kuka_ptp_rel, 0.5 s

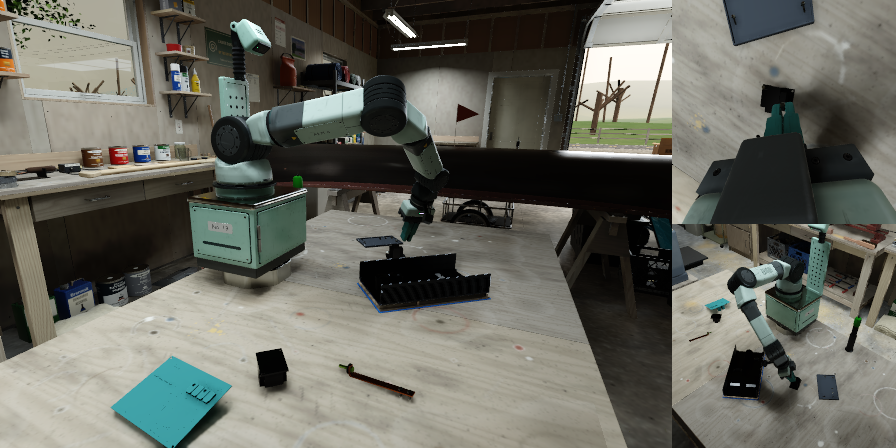R joints -1 74 54 93 -44 48 -66, 352 321 76, -33 22 -92, 74 66 -11, 6. Camera 613 -800 418, -40 88 -26, 91 42 1

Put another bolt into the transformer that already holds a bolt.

PTP_REL {A1 1.02, A2 3.21, A3 1.59, A4 -1.36, A5 -6.88, A6 2.98, A7 -14.62}
GRIP(0.0)
